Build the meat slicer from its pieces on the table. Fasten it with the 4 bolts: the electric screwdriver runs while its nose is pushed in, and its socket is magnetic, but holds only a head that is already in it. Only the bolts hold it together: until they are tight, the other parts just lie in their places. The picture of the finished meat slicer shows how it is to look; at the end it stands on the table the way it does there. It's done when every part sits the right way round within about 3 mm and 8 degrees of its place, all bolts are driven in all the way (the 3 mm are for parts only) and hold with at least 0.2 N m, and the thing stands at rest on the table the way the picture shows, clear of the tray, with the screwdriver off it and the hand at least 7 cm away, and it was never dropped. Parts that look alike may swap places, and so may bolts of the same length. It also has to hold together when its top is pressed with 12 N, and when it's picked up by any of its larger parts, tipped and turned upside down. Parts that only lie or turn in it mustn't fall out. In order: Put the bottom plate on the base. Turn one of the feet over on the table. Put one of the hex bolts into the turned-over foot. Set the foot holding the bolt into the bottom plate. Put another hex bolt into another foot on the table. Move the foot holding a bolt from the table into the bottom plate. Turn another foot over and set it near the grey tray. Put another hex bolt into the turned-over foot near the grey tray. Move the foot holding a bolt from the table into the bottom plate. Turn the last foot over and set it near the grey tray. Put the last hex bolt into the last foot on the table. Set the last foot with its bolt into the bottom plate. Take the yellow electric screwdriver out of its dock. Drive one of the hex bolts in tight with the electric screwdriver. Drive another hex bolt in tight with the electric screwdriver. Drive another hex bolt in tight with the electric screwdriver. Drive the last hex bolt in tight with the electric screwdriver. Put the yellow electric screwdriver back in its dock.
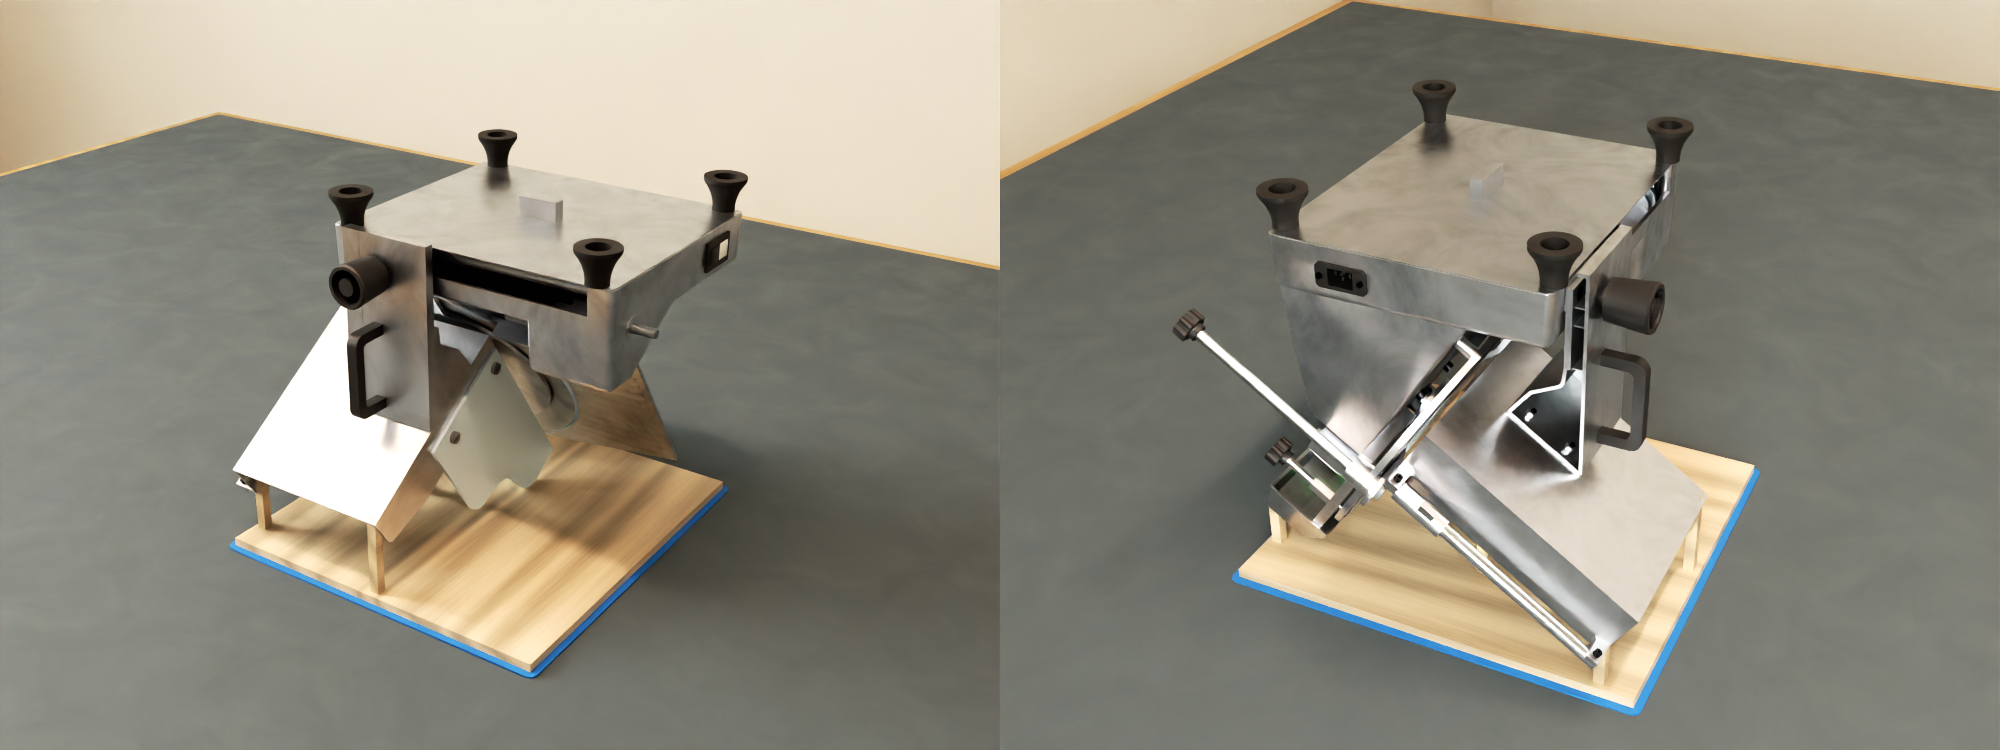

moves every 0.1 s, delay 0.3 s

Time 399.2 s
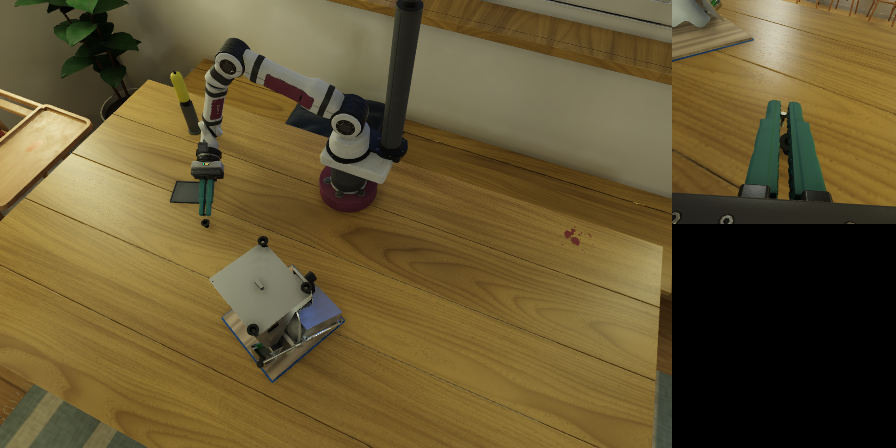C556 R403749427499536407400499501006

R500507501
R500504500
R500502500
hold
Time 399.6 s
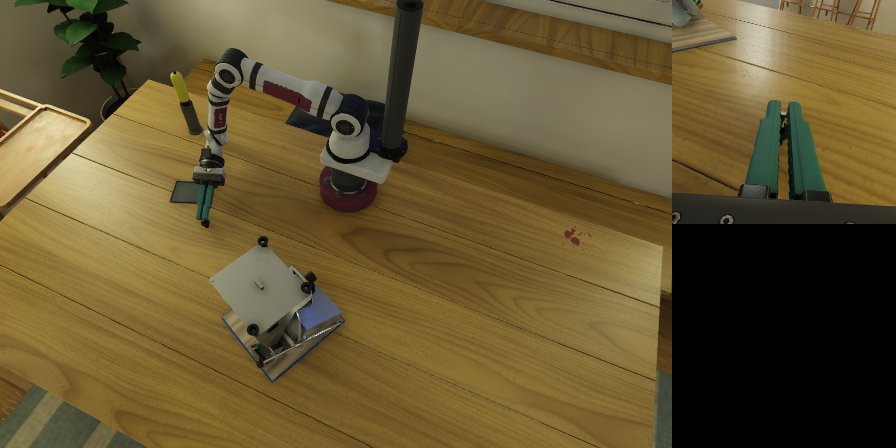C556 R400755427493531405400497507006

hold
hold
hold
hold
hold
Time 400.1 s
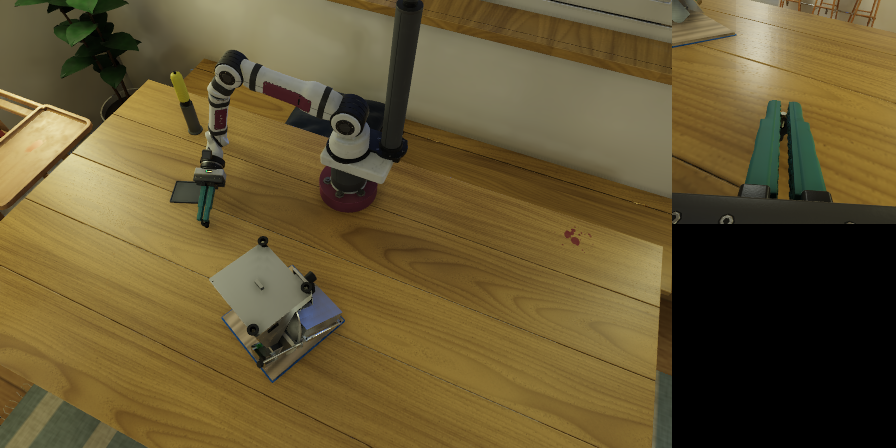C556 R400756427493531405400497507006

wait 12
R501502499
R502503499
R502503500
R501502500
hold
hold
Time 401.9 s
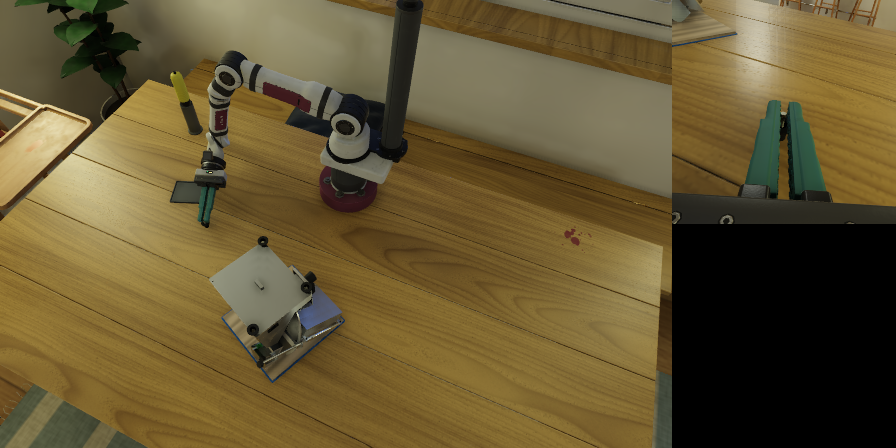C556 R401757427493531405400497507006

hold
hold
hold
hold
R500500500500500500505
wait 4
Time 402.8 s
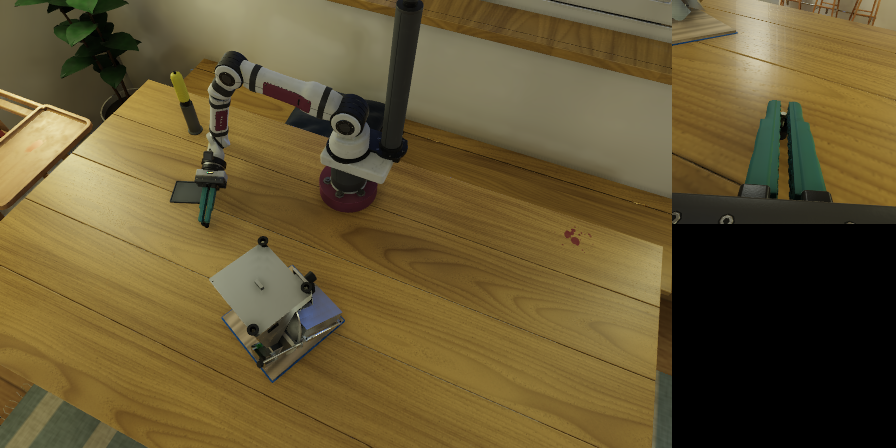C556 R401757427493531405400497507006

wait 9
R500500500500500500514
R500500500500500500507
hold
hold
hold
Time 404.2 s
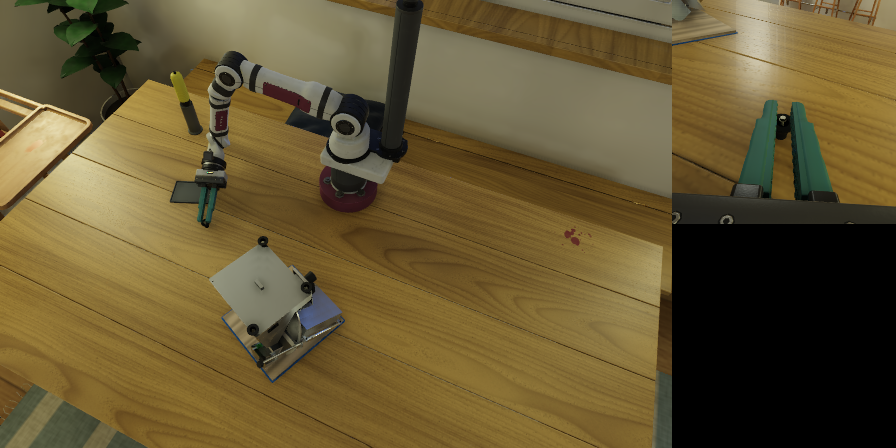C556 R401757427493531405400497507019

hold
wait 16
R500497500
R500494500
R500492500
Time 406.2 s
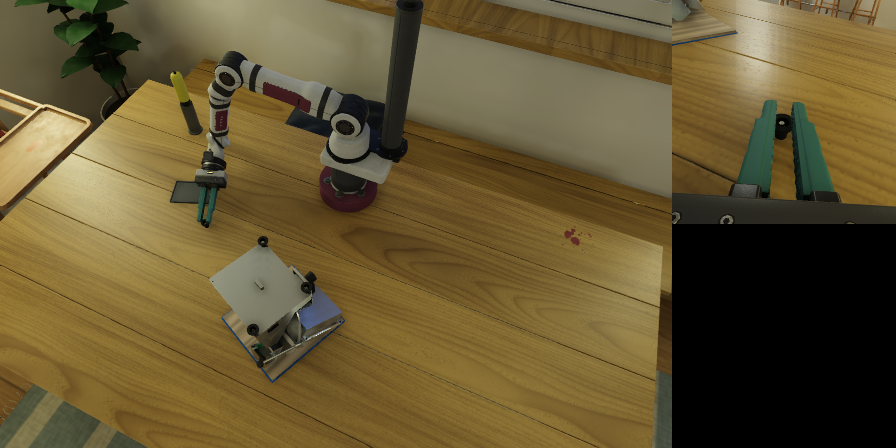C556 R401757427493531405400497507013

R501491500501500500500
R503489498503499499500
R505489497506497497529
R508493495509495495500
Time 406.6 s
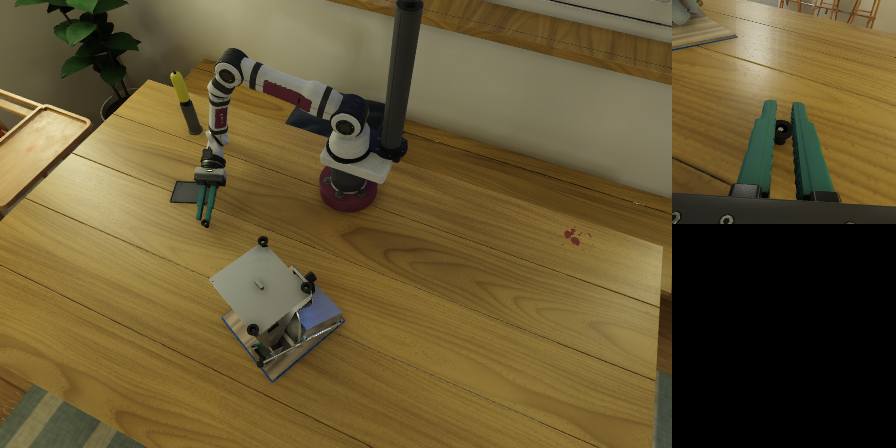C556 R401754427493531405400497507013

R509498495512494495500
R509502496514494495500
R508504497515495495500
R507505499517497496500
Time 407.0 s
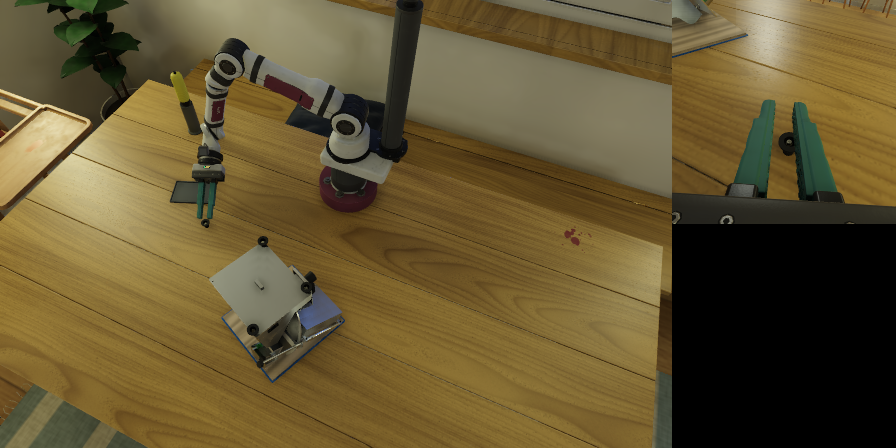C556 R404751425499542409400502502023

R504505501517498497500
R501505503517499498500
R498504504518500500500
R496503504518502501500
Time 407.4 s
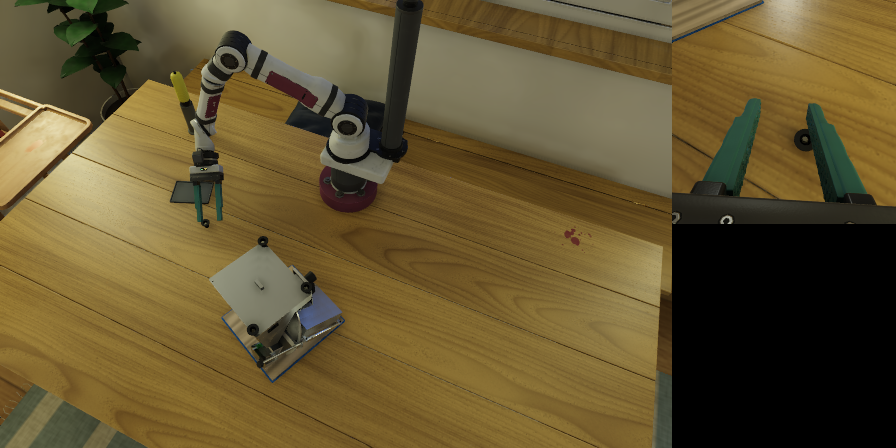C556 R407753424508562422400508497042

R493502505517503503500
R490501505515503504500
R490502504513503504500
R491506503510503504500
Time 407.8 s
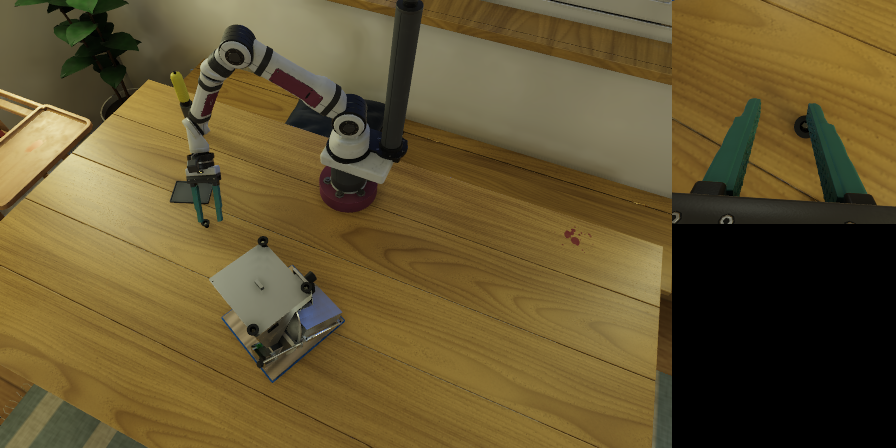C556 R406754426507579439400509500042

R494510503506503504500
R497511501503502503500
R499511500
R500509500
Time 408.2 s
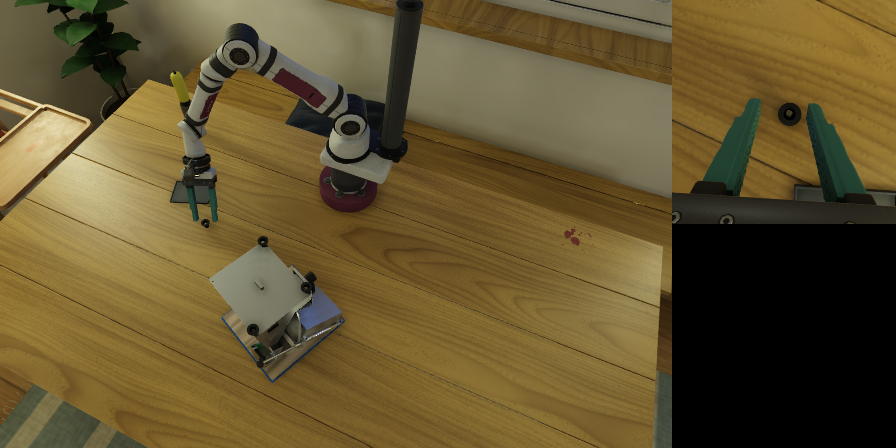C556 R402756428499590456400502506042

R500505500
R500503500
R500503500
hold
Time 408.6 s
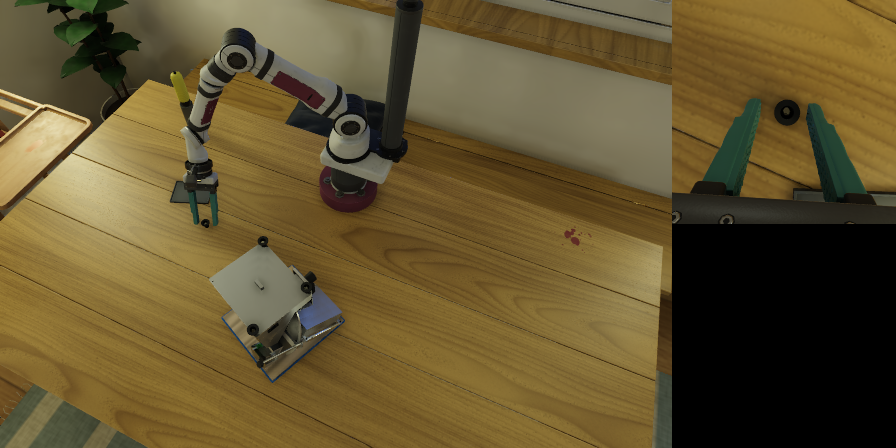C556 R402760428497591458400500507042

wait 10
R499500500
R498499501
R498499502
hold
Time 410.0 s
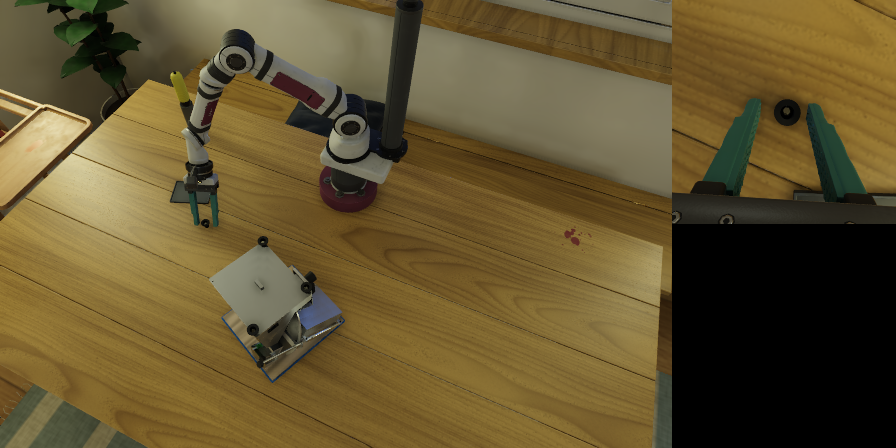C556 R402761428497591458400500507042

hold
R500500500500500500460
R500500500500500500460
R500499500500500500460
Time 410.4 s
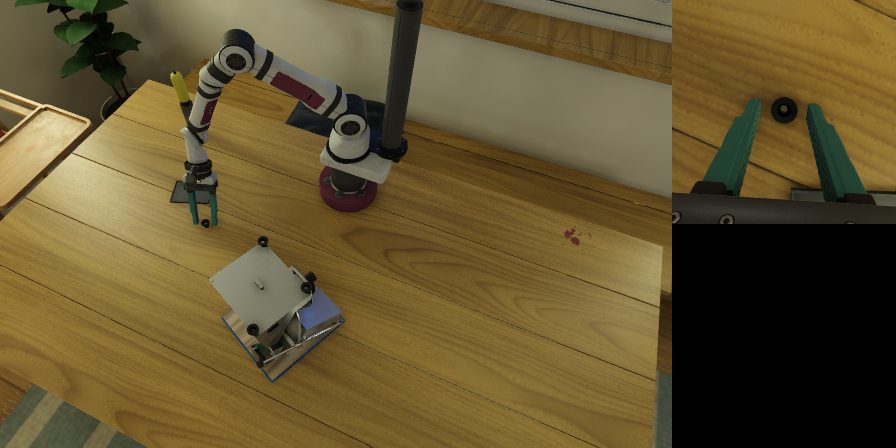C556 R401761429497591458400500507042

R500499500500500500465
R500500500
hold
hold
hold
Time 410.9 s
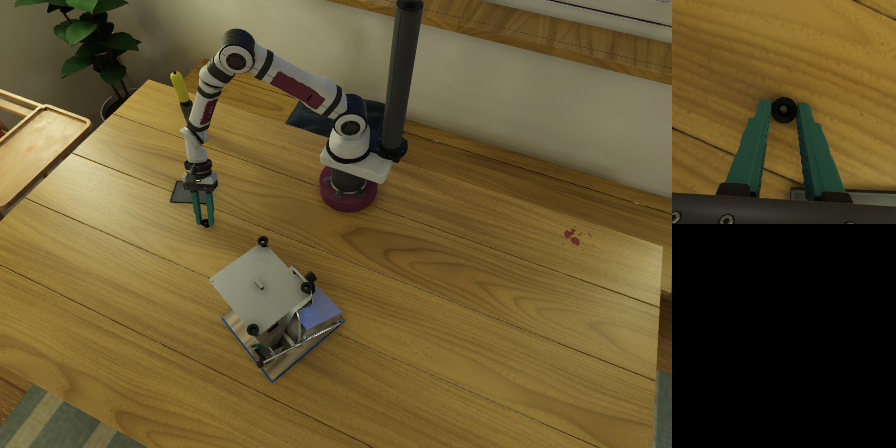C556 R401760429497591458400500507023

hold
hold
hold
hold
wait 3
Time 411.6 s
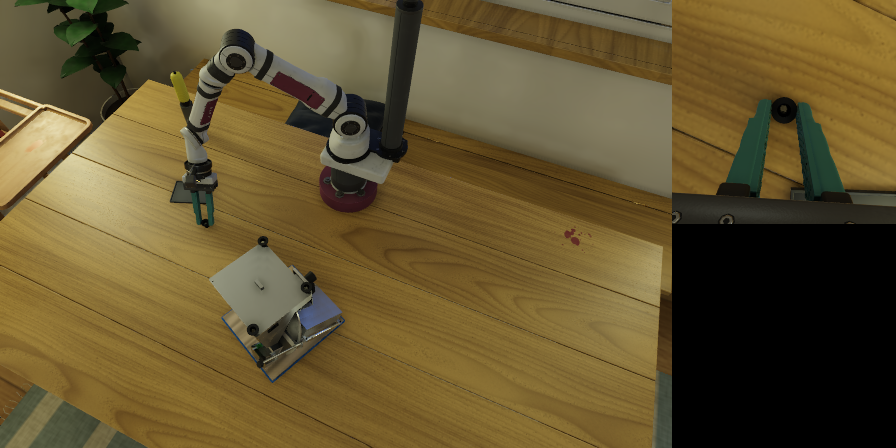C556 R401760429497591458400500507023

hold
R500499500
R500497500
R500494500
R500491499
R500487498
R499482493500498500500
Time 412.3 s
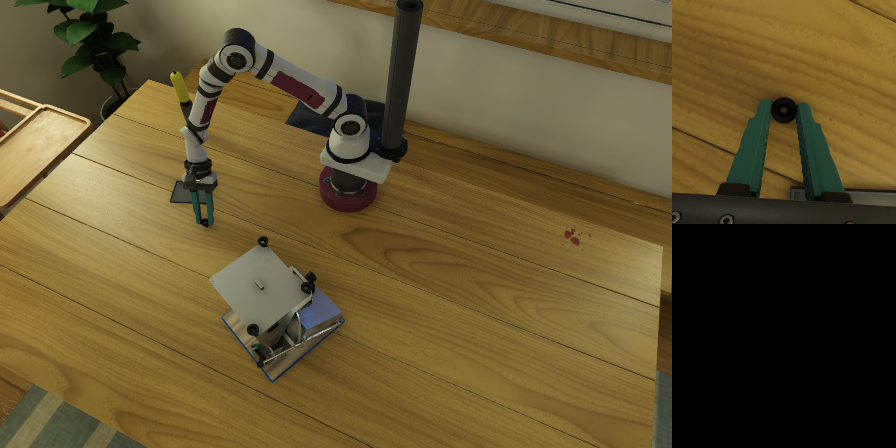C556 R401759429497591458400500507023

R498479485499497500500
R499476477499496500500
R500473470499495500500
R502472465498494500500
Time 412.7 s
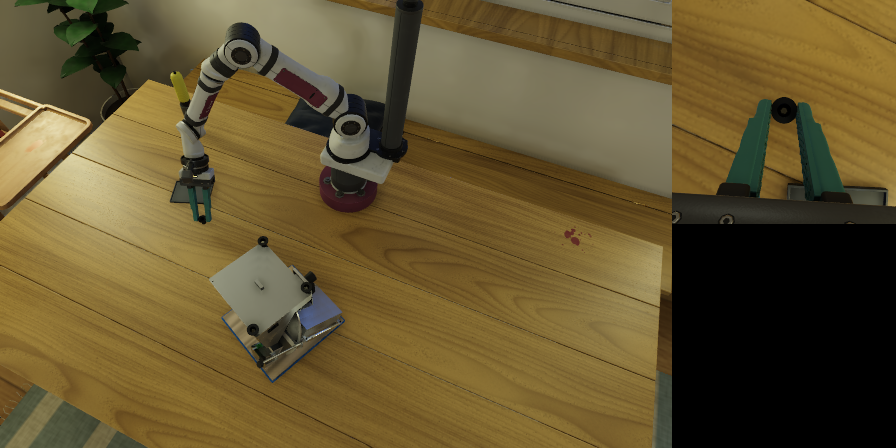C556 R401753426497591458400500506023

R503472462498494499500
R506471461498494499500
R509472461499493500500
R512472461499493500500
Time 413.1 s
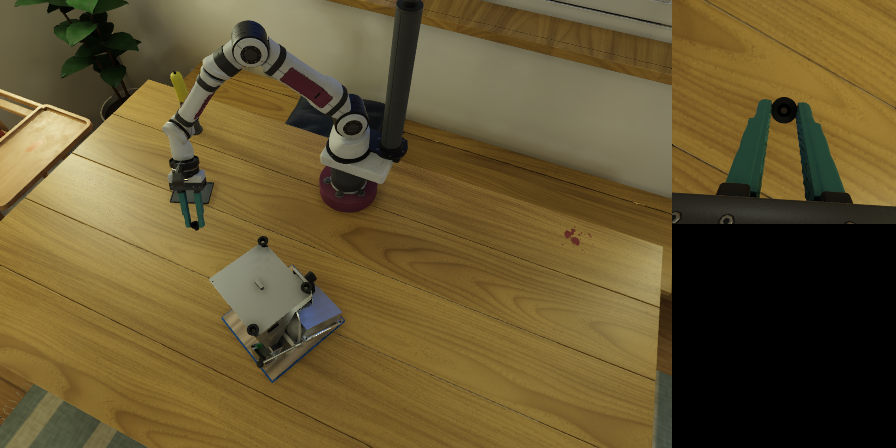C556 R401741412501590457400500498023

R514473462499494499500
R516473463499494499500
R517472463499494500500
R519473464499494500500
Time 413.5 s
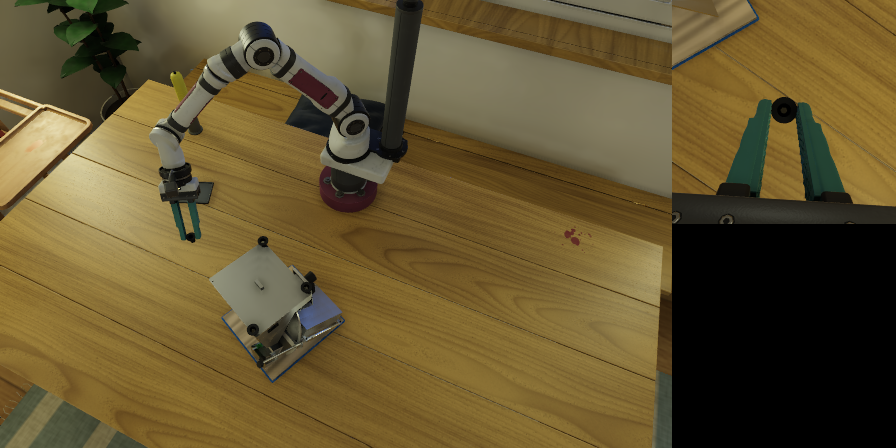C556 R406729395505590457401500488023

R521474467500494499500
R522478470500495499500
R521482473499496500500
R519487478499496500500
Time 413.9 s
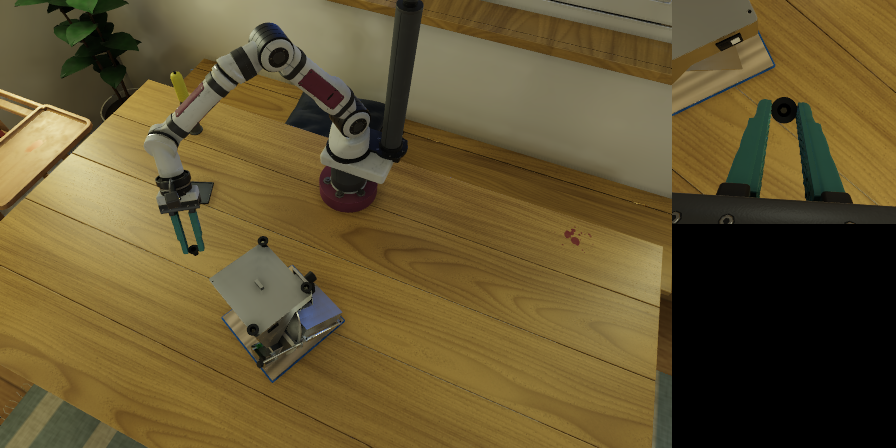C556 R413718381508590458402500480023

R515492483500497500500
R510499489
R506503494500499500500
R503503498
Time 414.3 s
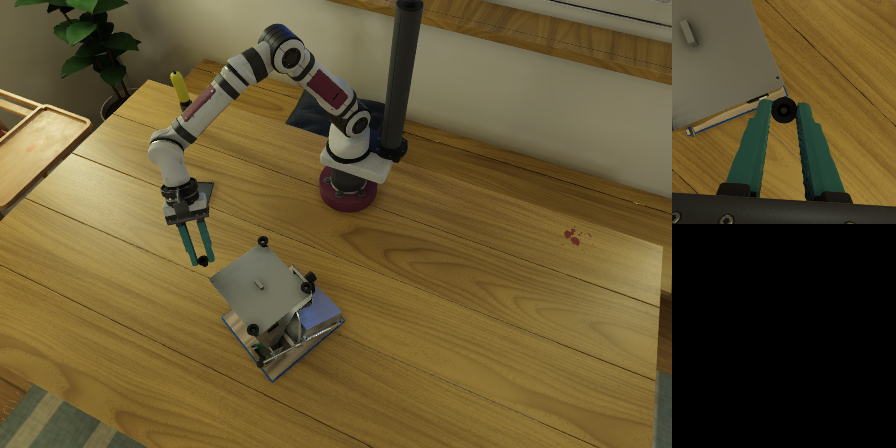C556 R423710368512591460404500473023

hold
R500500500
hold
hold
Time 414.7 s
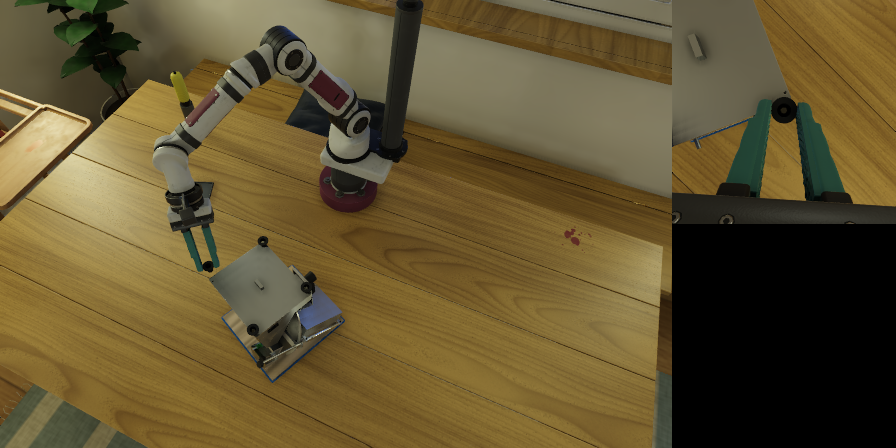C556 R425710366512591460404500472023

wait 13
R501501498
R502501494
R502502491
R502502490
R501502492
R501501495
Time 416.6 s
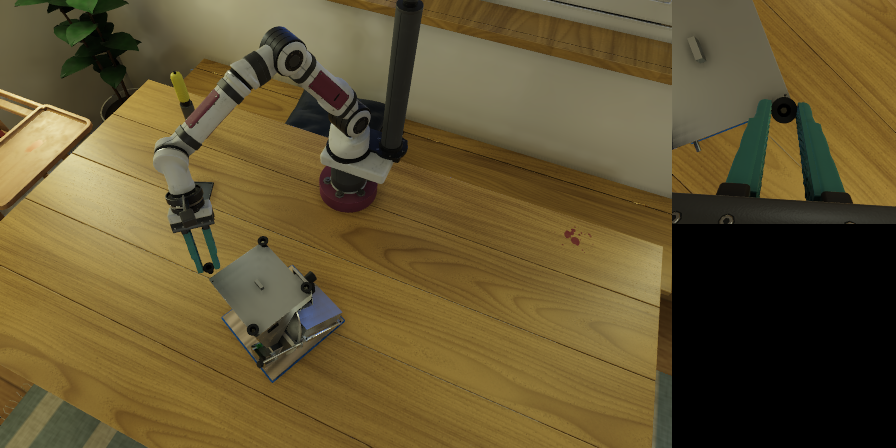C556 R425710365512591460404500472023

R501500497
hold
hold
hold
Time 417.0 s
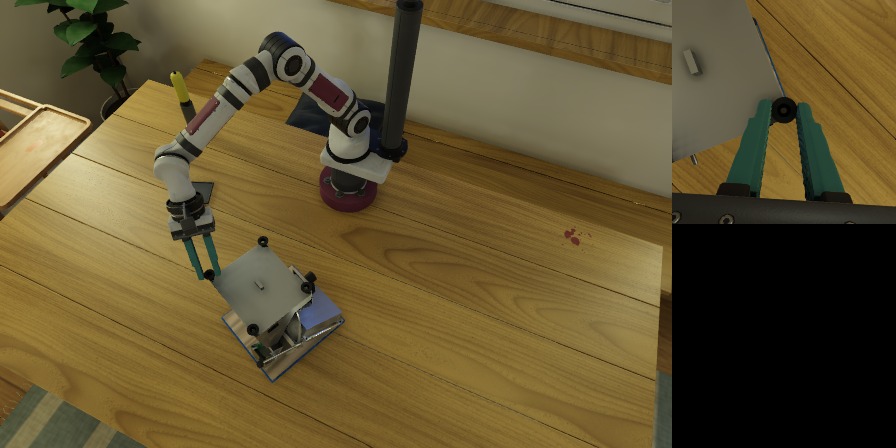C556 R426711361512591460404500472023

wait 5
R500500500500500501500
hold
R500500500500500501500
hold
hold
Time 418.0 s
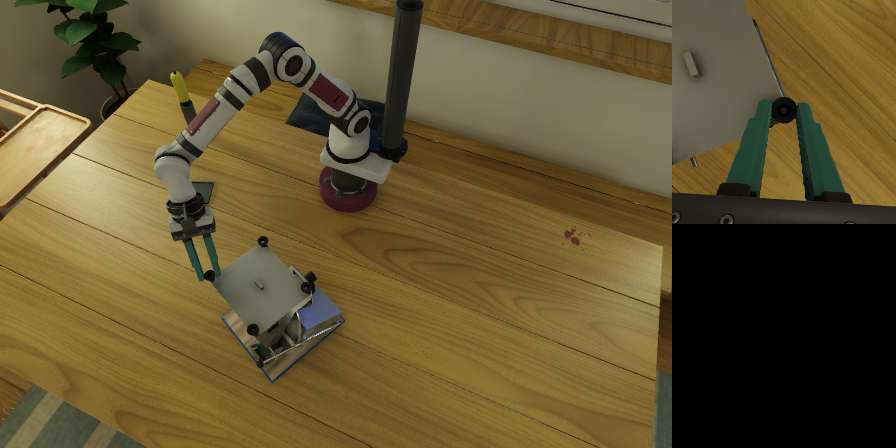C556 R426711361511591460404500472023

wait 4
R500501500
R500503500
R500505500
R500505500
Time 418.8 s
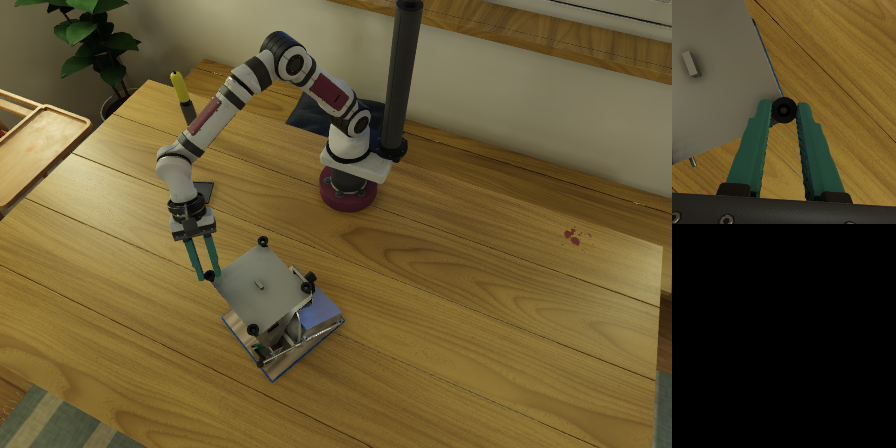C556 R426711361511591460404499472023

R500504500
hold
hold
hold
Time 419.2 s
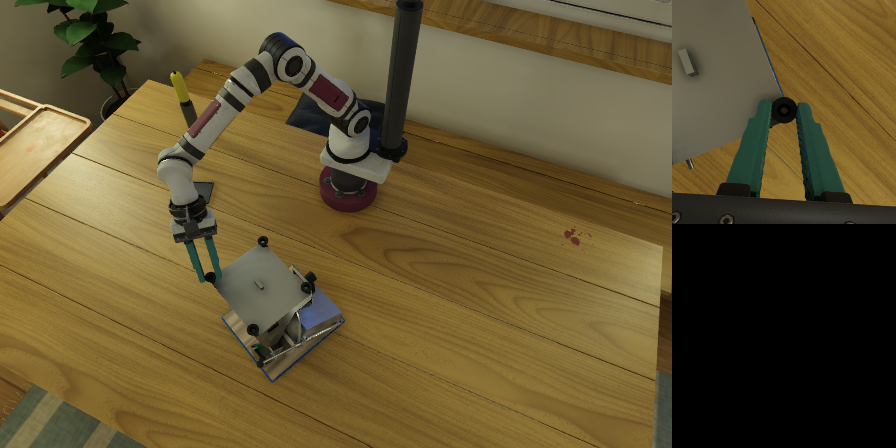C556 R426713361511591460404499472023

hold
hold
hold
hold
